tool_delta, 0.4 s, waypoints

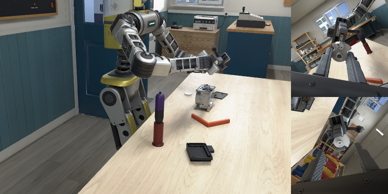R 337 313 1455, 42 18 89, -59 -69 41, 59. L 366 325 1516, -42 -17 -89, -69 70 19, 29. Base. Camera 1338, 1 33 95, 100 -3 0

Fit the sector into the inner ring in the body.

R500502545502493500471 L500500500500500500490 B500500500
